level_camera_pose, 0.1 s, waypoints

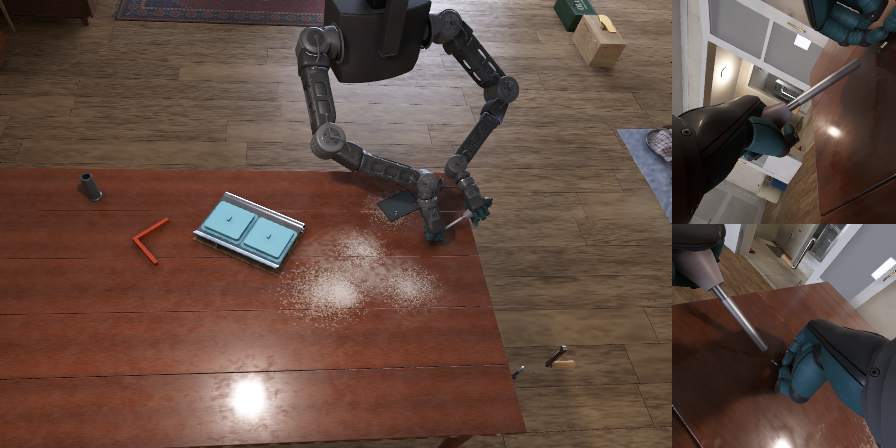R 455 1421 1018, 0 100 0, 42 0 -91, 0, tips 17 38 106, 19 56 108, 7 43 74, -10 40 66. L 635 1382 1061, 55 73 -41, -2 50 86, 0, tips 36 -60 104, 19 -34 73, 6 -33 72, -9 -30 66. Base. Camera 1419, 6 80 59, 100 -8 0
R614855504500600500542500409000t500500500i500500500m500500500r500500500 L659846515555573459498550586000t500500500i500500500m500500500r500500500 B500500500

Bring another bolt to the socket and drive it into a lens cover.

R614856504501600501542500409000t500501500i501495500r500500499 L658847515555573459497550586000t499498500i501490485m501491484r499489486
